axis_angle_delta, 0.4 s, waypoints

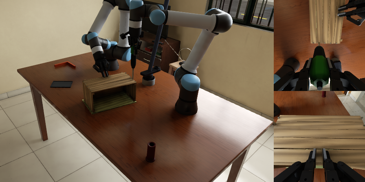R 390 -34 943, 14 70 -70, 98 -19 0, 14. L 261 102 1120, 1 0 -100, -20 -98 0, 33. Camera 1223 1163 1638, -60 -63 -49, -74 67 4

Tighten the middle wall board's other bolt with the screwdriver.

right position: 0.0 0.0 -0.2; rotation: -0.88 0.48 -0.06 0.2
left position: -0.1 -1.0 2.5; rotation: -0.38 0.90 -0.19 0.2; gripper: 2.3
